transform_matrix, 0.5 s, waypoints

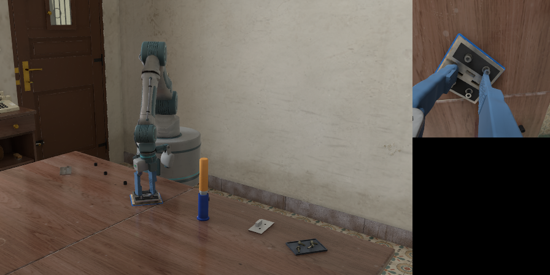R 463 296 794, -7 3 -100, -93 35 7, 47. Base. Camera 1737 1487 1505, -78 -56 -27, -59 81 1
matrix: -0.349 -0.934 -0.069 0.463 -0.937 0.348 0.027 0.296 -0.002 0.074 -0.997 0.794; gripper: 0.047
base: 0.000 0.000 0.000

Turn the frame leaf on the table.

matrix: -0.050 -0.996 -0.075 0.462 -0.999 0.049 0.005 0.291 -0.002 0.075 -0.997 0.794; gripper: 0.046
